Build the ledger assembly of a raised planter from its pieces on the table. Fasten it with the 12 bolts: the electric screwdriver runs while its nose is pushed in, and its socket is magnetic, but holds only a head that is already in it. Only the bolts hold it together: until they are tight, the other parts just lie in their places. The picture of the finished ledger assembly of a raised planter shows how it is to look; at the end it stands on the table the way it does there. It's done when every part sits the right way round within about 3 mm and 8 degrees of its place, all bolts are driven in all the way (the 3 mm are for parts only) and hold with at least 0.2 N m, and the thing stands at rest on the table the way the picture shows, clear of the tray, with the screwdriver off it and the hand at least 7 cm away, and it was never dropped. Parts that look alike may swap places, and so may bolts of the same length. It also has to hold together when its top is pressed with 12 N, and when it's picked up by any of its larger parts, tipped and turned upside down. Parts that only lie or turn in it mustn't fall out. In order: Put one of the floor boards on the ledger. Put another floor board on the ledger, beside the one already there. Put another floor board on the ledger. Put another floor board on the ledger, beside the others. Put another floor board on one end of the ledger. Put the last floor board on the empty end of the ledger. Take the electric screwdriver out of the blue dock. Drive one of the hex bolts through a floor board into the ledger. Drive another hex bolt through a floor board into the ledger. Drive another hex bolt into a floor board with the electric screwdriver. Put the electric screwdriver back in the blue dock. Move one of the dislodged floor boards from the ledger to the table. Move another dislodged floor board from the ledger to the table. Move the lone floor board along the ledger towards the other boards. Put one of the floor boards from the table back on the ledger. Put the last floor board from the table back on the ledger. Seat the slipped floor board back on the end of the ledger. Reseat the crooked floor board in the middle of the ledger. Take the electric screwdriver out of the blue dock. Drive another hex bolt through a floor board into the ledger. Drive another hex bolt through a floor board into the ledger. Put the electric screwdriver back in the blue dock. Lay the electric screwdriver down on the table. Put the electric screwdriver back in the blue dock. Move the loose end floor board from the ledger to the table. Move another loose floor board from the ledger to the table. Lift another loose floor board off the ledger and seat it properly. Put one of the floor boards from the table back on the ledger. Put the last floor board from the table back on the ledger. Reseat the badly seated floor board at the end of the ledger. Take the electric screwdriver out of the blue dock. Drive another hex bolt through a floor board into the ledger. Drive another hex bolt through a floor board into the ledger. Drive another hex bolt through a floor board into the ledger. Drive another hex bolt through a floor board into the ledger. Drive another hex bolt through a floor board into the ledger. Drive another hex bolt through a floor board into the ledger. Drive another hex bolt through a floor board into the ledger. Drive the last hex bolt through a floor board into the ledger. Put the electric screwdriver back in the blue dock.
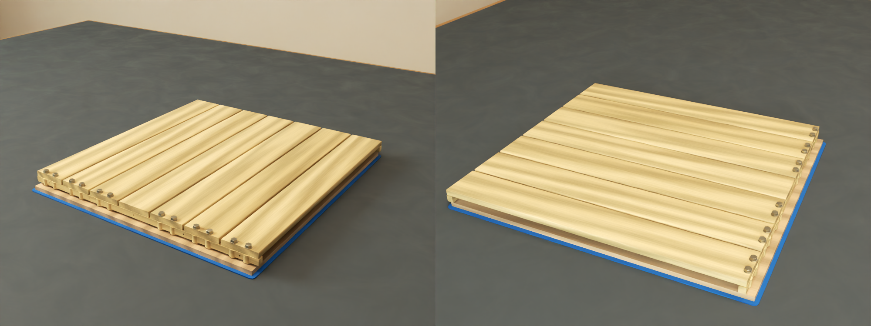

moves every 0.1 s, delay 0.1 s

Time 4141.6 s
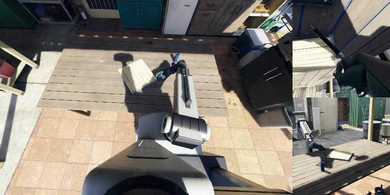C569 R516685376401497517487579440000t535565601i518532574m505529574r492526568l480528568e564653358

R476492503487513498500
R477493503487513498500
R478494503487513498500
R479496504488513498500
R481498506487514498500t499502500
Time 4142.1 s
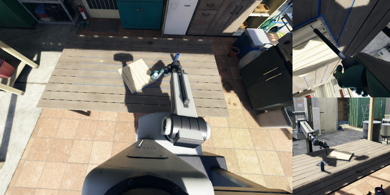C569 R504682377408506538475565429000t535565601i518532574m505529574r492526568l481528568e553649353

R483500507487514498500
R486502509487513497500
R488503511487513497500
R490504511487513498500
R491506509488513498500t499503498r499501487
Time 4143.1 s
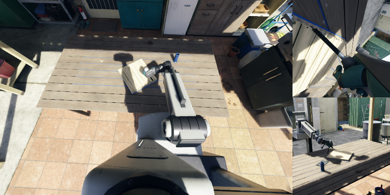C569 R493687386431532565447538424000t536565602i518532574m505529574r491526568l480528568e542649351

hold
hold
hold
hold
Rr500502487
Rt498503498
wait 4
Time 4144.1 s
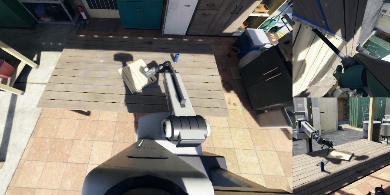C569 R493687386431531565447538424000t535565602i518532574m505529574r492526568l480528568e542648351

R499501502
R498502503
R497502503499500499500
R497502504
R497502504
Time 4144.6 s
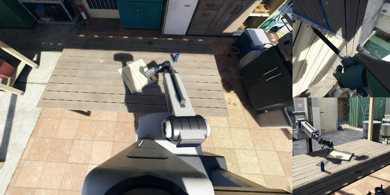C569 R492688387431532564447538424000t535565602i518532574m505529574r492526568l480528568e540649352

R499502502l501501482
R500501500
hold
R500500501t499502498
Rr500501487
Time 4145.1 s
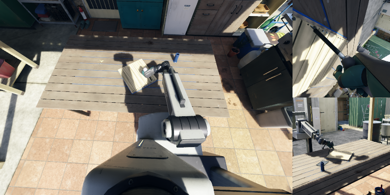C569 R491689387431532565447538424000t535566601i518532574m505529574r492526568l480527568e540650353

R500501501
Rt499502499l502501481
R501501500
R501501500t499502500
R501500501500500500500
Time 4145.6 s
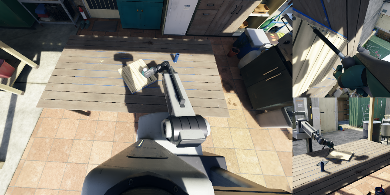C569 R491689387431532565447538424000t535565601i518532574m505529574r492526568l480527568e540650353

hold
hold
R501500500
hold
hold
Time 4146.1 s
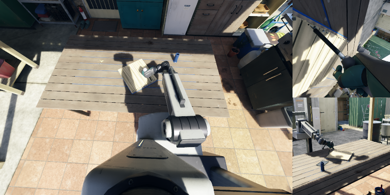C569 R491689387431532565447538424000t535565602i518532574m505529574r492526568l480527568e540650353

hold
R501499501
R501498501
hold
R501498500
hold
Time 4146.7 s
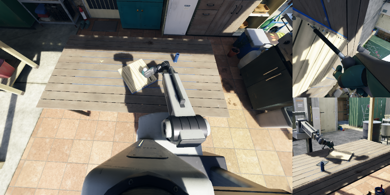C569 R491689387431532565447538424000t535565602i518532574m505529574r492526568l480528568e540650353

hold
R501500501t499503498
Rr499501487
hold
hold
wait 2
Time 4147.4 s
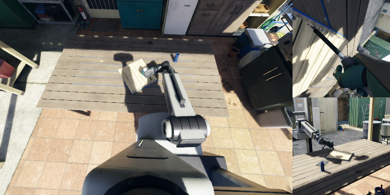C569 R491689387431532565447538424000t536565602i518532574m505529574r491526568l480527568e540650353

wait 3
Rr500502487
Rl502501482
R502499501
R505499502
R506500502499500499500
hold
hold
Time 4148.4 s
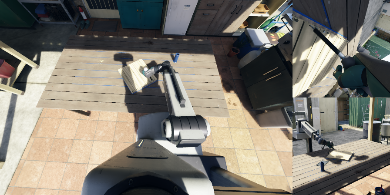C569 R493689388431533564447538424000t536565602i518532574m505529574r492526568l480528568e541650353

R500501501t498502499
hold
R500501500
hold
R500500500
